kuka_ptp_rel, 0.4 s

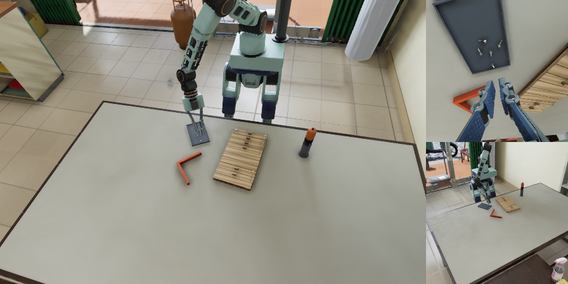R joints 15 48 -27 120 -88 -46 32, 471 -185 78, 44 25 -87, -50 86 -1, 12. Torso joints 397. Base. Camera 1201 130 1025, -57 -20 -80, -23 97 -8

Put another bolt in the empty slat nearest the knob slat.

PTP_REL {A1 1.47, A2 3.17, A3 -0.38, A4 -5.61, A5 -7.84, A6 -3.99, A7 -1.70}
